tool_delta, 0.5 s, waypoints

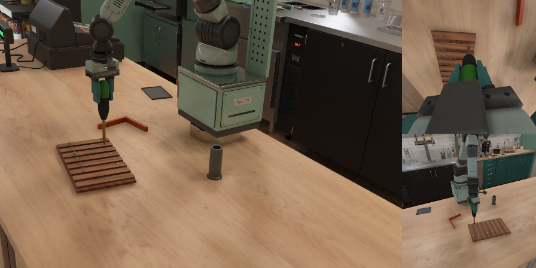R -284 549 1458, 0 100 0, 77 0 64, 36. Camera 736, 2 41 91, 100 -6 0

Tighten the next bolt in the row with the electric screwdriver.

R499500501500499500490
